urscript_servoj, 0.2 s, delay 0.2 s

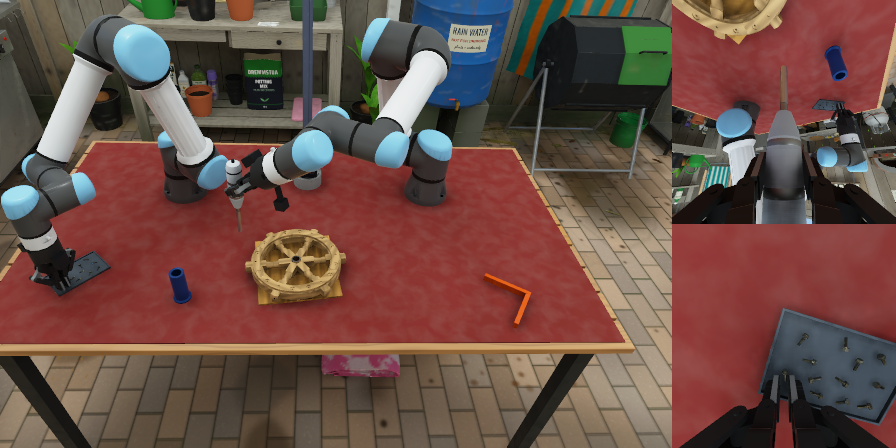R joints -43 19 121 139 89 -107, 511 -655 28, 0 0 -100, -90 44 0, 8. L joints 28 22 79 96 39 -97, 468 -158 324, -41 -66 -63, 85 -53 1, 37. Camera 1388 25 1001, -76 5 -65, 3 100 4
servoj([-0.7478, 0.3261, 2.1036, 2.4276, 1.5576, -1.8663]) # right
rq_move(230) # right
servoj([0.4868, 0.3874, 1.3722, 1.6749, 0.6877, -1.6893]) # left
rq_move(144) # left

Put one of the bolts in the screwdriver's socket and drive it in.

servoj([-0.7495, 0.3211, 2.1043, 2.4214, 1.5558, -1.8683]) # right
rq_move(228) # right
servoj([0.4862, 0.3868, 1.3709, 1.6725, 0.6868, -1.6903]) # left
rq_move(174) # left
